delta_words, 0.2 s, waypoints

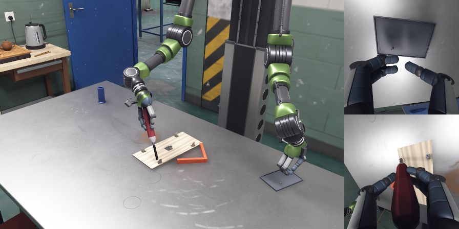R -84 681 1202, 23 88 -41, -49 47 73, 19, tips 0 -18 144, 12 19 146, -12 18 146. L 475 773 1018, 0 100 0, 88 0 47, 11, tips 0 15 129, 12 -14 131, -12 -14 131. Base. Camera 836, 1 46 89, 100 -2 0

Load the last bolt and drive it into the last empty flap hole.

R left 1 up 28 away 3 tipnear 1 close 14t500519492i500483494m500485494 L right 1 down 1 close 1t500500500i500500500m500500500 B500500500
